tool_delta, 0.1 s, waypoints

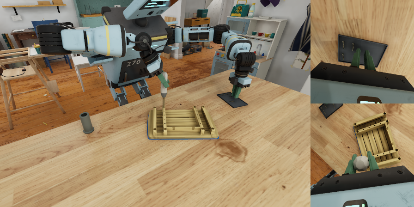R 47 330 676, 51 86 -5, -9 0 -100, 30. L 452 475 807, 1 100 0, 29 0 -96, 13. Base. Camera 506, -1 55 84, 100 1 0

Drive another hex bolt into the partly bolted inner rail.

R497500505501499500470 L500500500500501500500 B500500500
